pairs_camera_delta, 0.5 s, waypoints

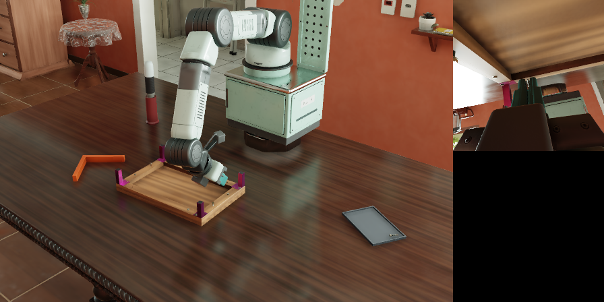R -16 79 1530, 40 34 85, -81 -30 50, 6. Camera 815, 0 -89 -46

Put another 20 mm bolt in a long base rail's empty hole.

position x=+4 y=-2 z=+5 rotation rx=+0.3 ry=+0.2 rz=-0.4 grip=-3
